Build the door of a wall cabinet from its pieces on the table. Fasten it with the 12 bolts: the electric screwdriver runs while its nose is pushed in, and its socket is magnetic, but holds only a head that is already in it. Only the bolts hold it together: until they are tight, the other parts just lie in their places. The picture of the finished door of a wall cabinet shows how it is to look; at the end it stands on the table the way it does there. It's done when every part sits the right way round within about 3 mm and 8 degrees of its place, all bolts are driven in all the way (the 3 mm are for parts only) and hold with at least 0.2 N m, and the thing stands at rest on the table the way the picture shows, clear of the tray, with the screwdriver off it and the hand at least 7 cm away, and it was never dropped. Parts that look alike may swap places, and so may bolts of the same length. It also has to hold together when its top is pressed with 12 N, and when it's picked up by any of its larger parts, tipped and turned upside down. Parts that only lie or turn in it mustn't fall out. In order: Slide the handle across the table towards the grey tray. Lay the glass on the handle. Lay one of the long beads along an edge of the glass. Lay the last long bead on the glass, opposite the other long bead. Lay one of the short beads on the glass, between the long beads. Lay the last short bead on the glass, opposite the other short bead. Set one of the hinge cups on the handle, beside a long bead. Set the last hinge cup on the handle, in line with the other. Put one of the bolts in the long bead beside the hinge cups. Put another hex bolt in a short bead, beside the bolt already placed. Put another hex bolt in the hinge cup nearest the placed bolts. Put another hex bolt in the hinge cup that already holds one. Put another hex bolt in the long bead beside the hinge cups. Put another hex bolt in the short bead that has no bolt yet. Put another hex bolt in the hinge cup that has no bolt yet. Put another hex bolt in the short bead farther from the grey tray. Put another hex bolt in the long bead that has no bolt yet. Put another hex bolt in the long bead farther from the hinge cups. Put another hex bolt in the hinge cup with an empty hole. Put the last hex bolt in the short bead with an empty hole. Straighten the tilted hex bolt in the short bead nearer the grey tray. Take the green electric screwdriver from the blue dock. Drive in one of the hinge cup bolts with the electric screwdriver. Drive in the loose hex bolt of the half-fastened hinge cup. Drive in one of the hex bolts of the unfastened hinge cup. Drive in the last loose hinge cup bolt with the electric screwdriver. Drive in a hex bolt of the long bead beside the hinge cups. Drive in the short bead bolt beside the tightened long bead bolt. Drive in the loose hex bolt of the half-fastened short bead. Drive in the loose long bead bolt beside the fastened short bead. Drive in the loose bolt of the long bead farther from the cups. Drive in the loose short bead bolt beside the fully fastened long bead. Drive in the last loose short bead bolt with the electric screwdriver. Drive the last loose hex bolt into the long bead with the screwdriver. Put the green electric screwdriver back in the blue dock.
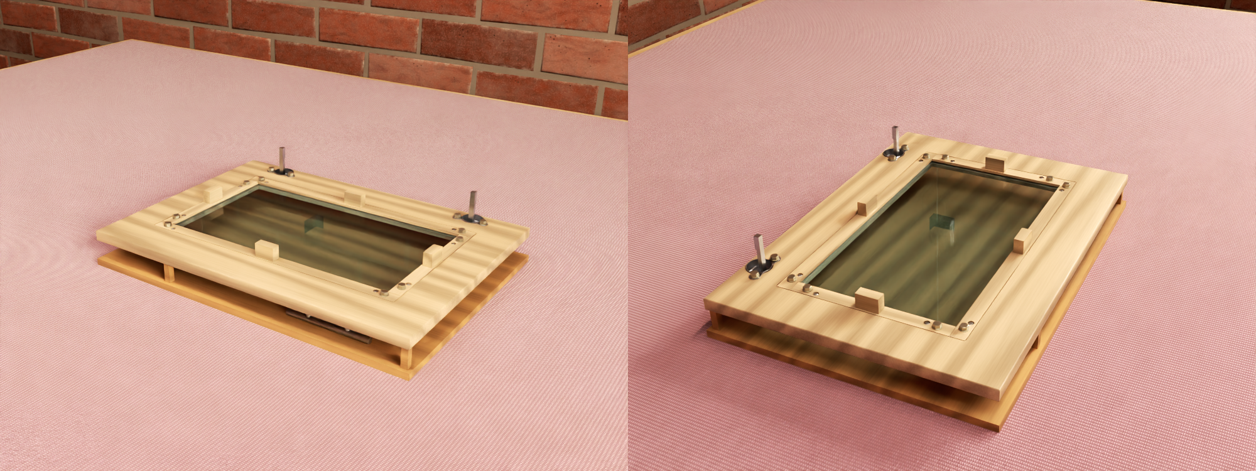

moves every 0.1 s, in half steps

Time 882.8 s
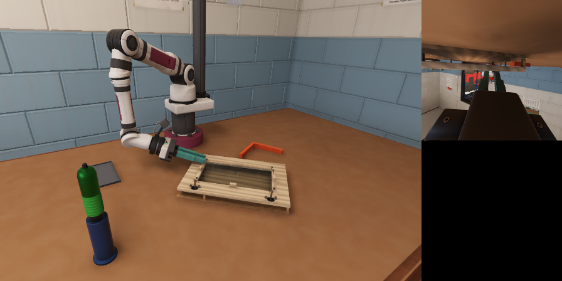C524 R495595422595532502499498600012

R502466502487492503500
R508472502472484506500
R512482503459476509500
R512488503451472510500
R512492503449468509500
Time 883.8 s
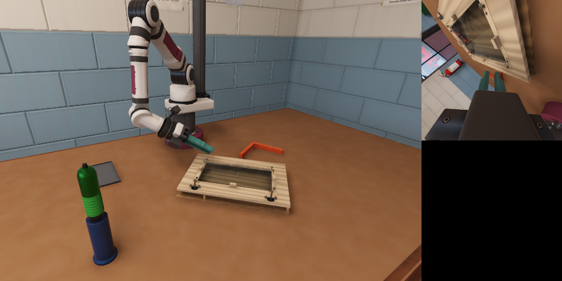C524 R500588423584553513450563559012

R513498505452462504500
R514500503454462504500
R512498503454460504500
R512498503454460504500
R511498505454460502500
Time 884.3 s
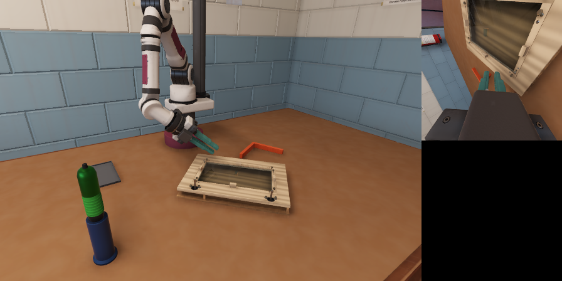C524 R504588424575564517435575507012

R511498505454458502500
R511498505456458503500
R512498503459458501500
R514498503459456501500
R513498505459456501500
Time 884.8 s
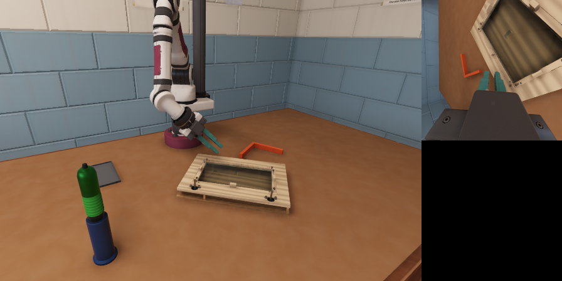C524 R507587425567572518442566452012

R511498505459456499500
R509500504459454499500
R509500504461454502500
R511500506461454500500
R513500505463452500500
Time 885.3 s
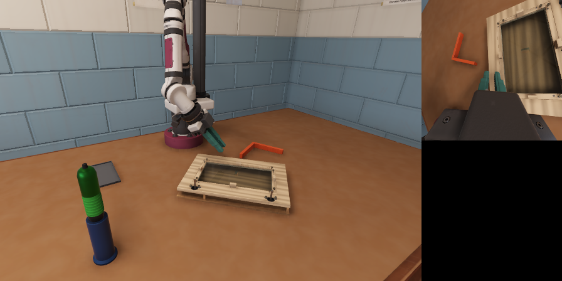C524 R510587426559579517472540413012

R513500505463452500500
R511500505463452500500
R513500505463450500500
R513502505467452499500
R512504503471456500500
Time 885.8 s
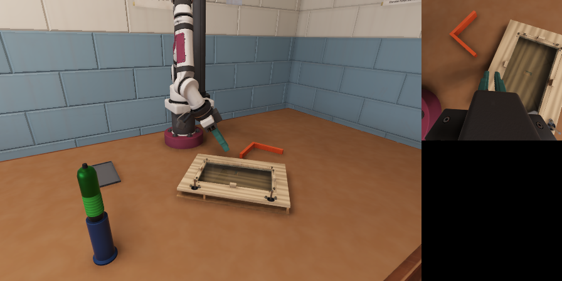C524 R514587427551585515515509401012

R508508502478466499500
R506516501485480501500
R502516502494490501500
R500508502
R500502500
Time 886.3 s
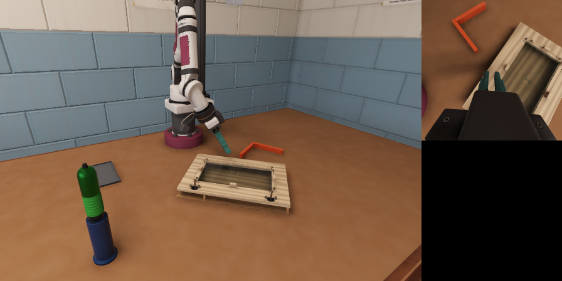C524 R515590428548586514529500404012

hold
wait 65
R498498500500502500500
R497492497503508503500
R495488497508516508503
R491492496515526514500
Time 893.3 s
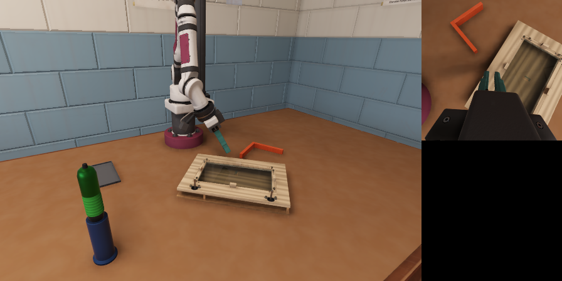C524 R514589427547587514523504403015

R485496495520536521496
R481500494523546526500
R480504496521550527500
R480504496519552527500
R481502494516552528500
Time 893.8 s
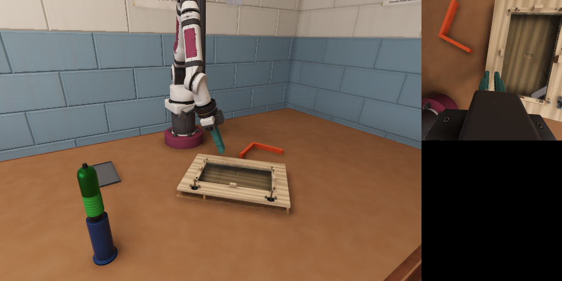C524 R509589426533593515479522405011

R481502494514554528500
R481504494512556527500
R480504496510556527500
R479504495507556526500
R479506495503558525500
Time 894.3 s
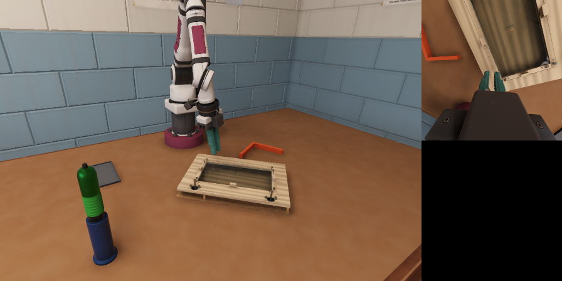C524 R504590424516598512431520430011

R479506495501558525500
R479504495499558524500
R480502496497558524500
R480504496495558521500
R480506496492558519500
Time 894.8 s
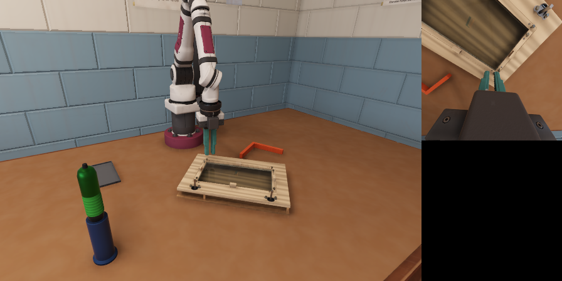C524 R498591423499600506403501475011

R480508496490556516500
R484512497491550514500
R488520497494536511500
R492524498495522505500
R496520499498510502500
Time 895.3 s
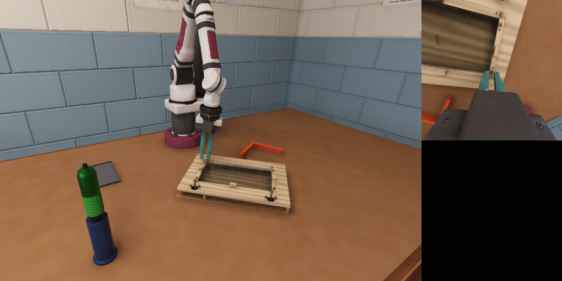C524 R494595422490599501401490513011

R500516500
hold
R500502500
hold
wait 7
R500500500500500500489
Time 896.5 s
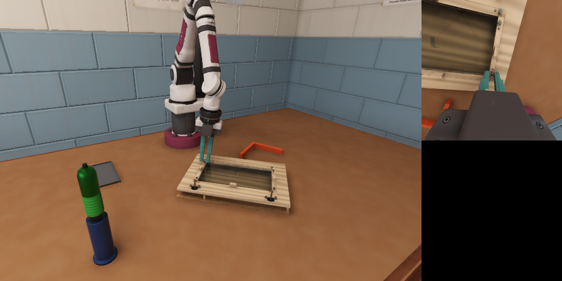C524 R494597422490599501402490515011

hold
hold
hold
hold
hold
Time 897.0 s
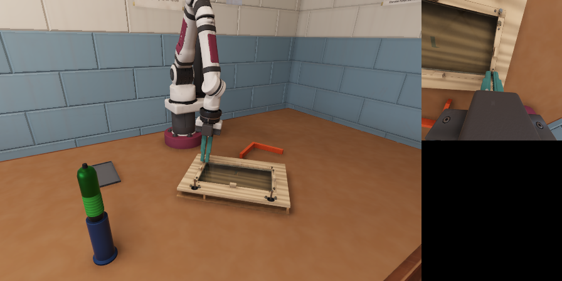C524 R494597422490599501402490515005

hold
hold
hold
hold
hold
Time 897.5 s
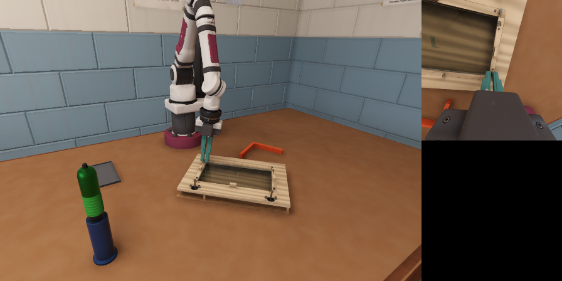C524 R494597422490599501402490515005

hold
hold
R498502500506500499500
R498500500515500497500
R498500500520500494500
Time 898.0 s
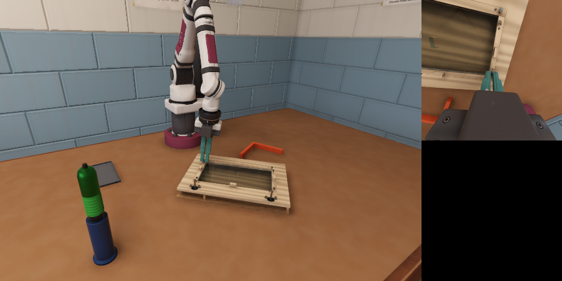C524 R494597422491599506401490514005

R500500498520500492500
R500500498522500493500
R500500500522500493500
R500500500522500493500
R500500498522500493500
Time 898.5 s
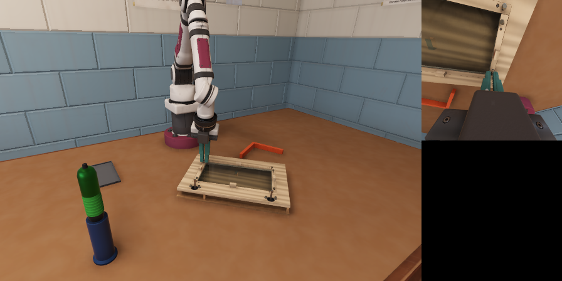C524 R494597422499596529401495513005

R500498498522500493500
R498498498520500492500
R498498498520500492500
R500500500522500495500
R500500500517500496500
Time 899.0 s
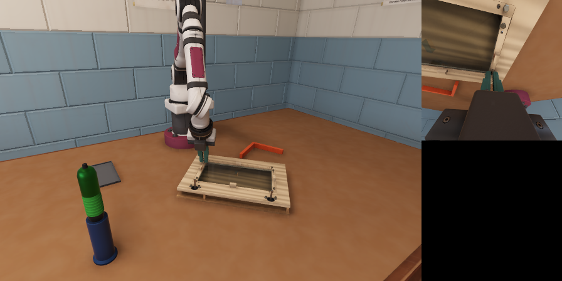C524 R494597421505588547401499512005

hold
hold
hold
hold
hold
hold
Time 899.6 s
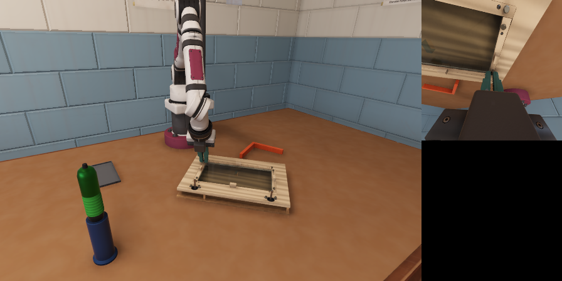C524 R494597421506587549401500512005

hold
hold
hold
hold
hold
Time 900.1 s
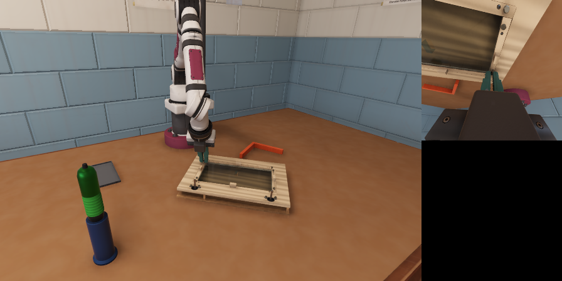C524 R494597421506587549401500512005

hold
hold
hold
hold
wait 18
R500500498
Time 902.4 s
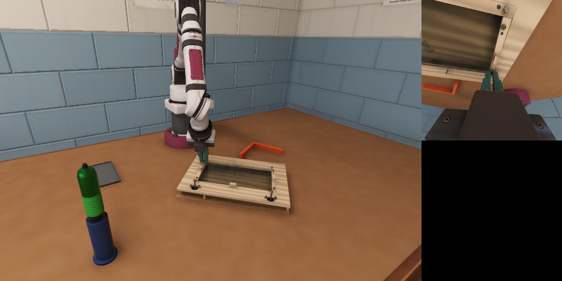C524 R494597421506587549401500512005

R500502498
R500504500
R500504502
hold
R498500500
